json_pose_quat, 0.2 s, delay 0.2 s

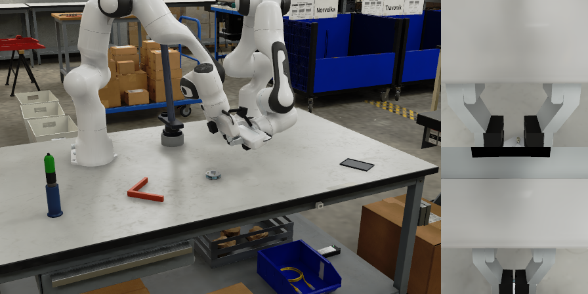R 420 54 151, 0 34 -94, 100 0 0, 13. L 419 73 128, 0 -96 -26, -100 0 0, 2. Camera 1992 -767 749, -84 42 -34, 45 89 1
{"right": {"position": [0.420, 0.054, 0.151], "rotation": [0.122, -0.695, -0.698, -0.122], "gripper": 0.013}, "left": {"position": [0.419, 0.073, 0.128], "rotation": [0.428, 0.562, -0.562, 0.430], "gripper": 0.002}}

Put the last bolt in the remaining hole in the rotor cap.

{"right": {"rotation": [0.121, -0.695, -0.698, -0.122], "gripper": 0.000}, "left": {"rotation": [0.427, 0.562, -0.562, 0.430], "gripper": 0.000}}
